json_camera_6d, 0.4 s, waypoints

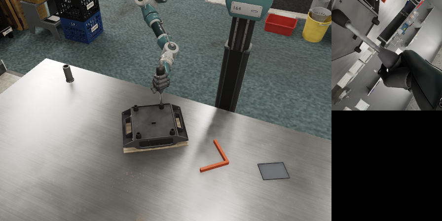R -71 -96 1197, -79 51 -33, 61 67 -42, 0, tips 36 63 103, 19 35 72, 5 33 71, -9 29 67, -21 28 66. Base. Camera 1010, 1 -70 -71
{"arm": {"position": [-0.071, -0.096, 1.197], "rotation": [-0.005, 0.537, 0.844, 0.611, 0.670, -0.423], "gripper": 0.000, "thumb": [0.036, 0.063, 0.103], "index": [0.019, 0.035, 0.072], "middle": [0.005, 0.033, 0.071], "ring": [-0.009, 0.029, 0.067], "little": [-0.021, 0.028, 0.066]}, "base": [0.000, 0.000, 0.000]}

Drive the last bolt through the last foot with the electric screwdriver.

{"arm": {"position": [-0.071, -0.093, 1.200], "rotation": [-0.002, 0.530, 0.848, 0.611, 0.672, -0.419], "gripper": 0.000, "thumb": [0.034, 0.065, 0.102], "index": [0.021, 0.043, 0.057], "middle": [0.005, 0.044, 0.060], "ring": [-0.010, 0.041, 0.055], "little": [-0.022, 0.041, 0.045]}, "base": [0.000, 0.000, 0.000]}
